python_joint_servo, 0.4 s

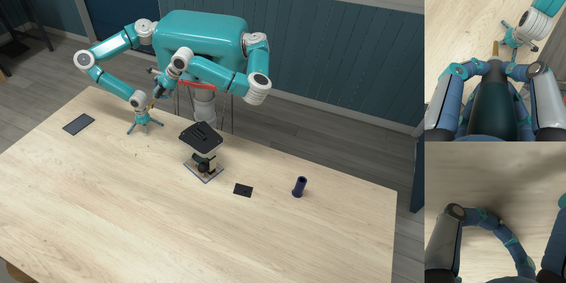R joints 63 57 -102 124 -125 62 -126, 292 -241 -2, 0 0 -100, 81 59 0, 0, tips 0 -5 110, 94 0 111, 0 6 110, -92 0 112. L joints 85 31 -53 106 -88 73 -18, 377 -66 355, 1 -57 -82, -34 -77 54, 22, tips 0 17 123, 16 0 123, 0 -19 122, -18 0 122. Torso joints 461. Base. Camera 1212 430 1079, -64 -21 -74, -29 96 -1
right.servo_j([1.102, 1.003, -1.772, 2.173, -2.186, 1.085, -2.191])
right.gripper.move(0.000)
right.move_thumb(0.000, -0.005, 0.110)
right.move_index(0.094, 0.000, 0.111)
right.move_middle(0.000, 0.006, 0.110)
right.move_ring(-0.092, 0.000, 0.112)
left.servo_j([1.488, 0.546, -0.930, 1.852, -1.528, 1.275, -0.314])
left.gripper.move(0.022)
left.move_thumb(0.000, 0.017, 0.123)
left.move_index(0.016, 0.000, 0.123)
left.move_middle(0.000, -0.019, 0.122)
left.move_ring(-0.018, 0.000, 0.122)
torso.move(0.461)
base.move(0.000, 0.000, 0.000)

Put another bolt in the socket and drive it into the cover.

right.servo_j([1.098, 1.001, -1.774, 2.167, -2.188, 1.081, -2.193])
right.move_thumb(0.000, -0.004, 0.110)
right.move_index(0.089, 0.000, 0.115)
right.move_middle(0.000, 0.003, 0.108)
right.move_ring(-0.089, 0.000, 0.115)
left.servo_j([1.489, 0.546, -0.929, 1.851, -1.527, 1.275, -0.315])
left.gripper.move(0.008)
left.move_thumb(0.001, -0.006, 0.109)
left.move_index(-0.016, -0.004, 0.100)
left.move_middle(0.002, 0.014, 0.099)
left.move_ring(0.010, -0.005, 0.104)
